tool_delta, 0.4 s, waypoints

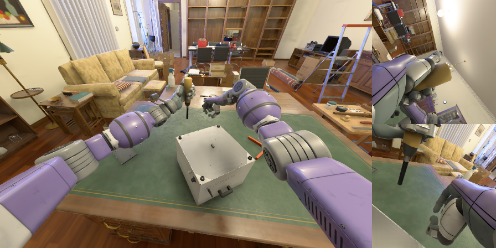R 115 375 538, -21 98 2, -57 -14 81, 2, tips 18 35 106, 18 59 108, 6 44 74, -10 41 66. L 59 206 513, 93 -37 -3, -3 2 -100, 0, tips 66 -95 79, 21 -32 78, 5 -27 63, -11 -27 54. Base. Head 7 39. Camera 622, 0 63 78, 100 0 0

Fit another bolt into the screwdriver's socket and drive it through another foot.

R501500500498499500499t500500500i501500499m500500500r500500500 L501501500499499502500t498500501i500500494m500498498r500498497 B492565500 E500501
